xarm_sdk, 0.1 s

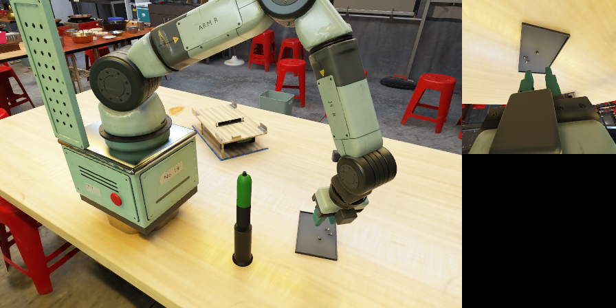R 145 -455 77, 33 29 -90, -68 74 0, 27. Camera -430 -567 579, 72 46 -51, 54 -84 -1
arm.set_servo_cartesian([144.8, -455.4, 76.6, -179.8, 26.0, -137.4])
arm.set_gripper_position(244)

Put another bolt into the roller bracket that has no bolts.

arm.set_servo_cartesian([144.9, -454.8, 72.6, -179.9, 35.6, -137.4])
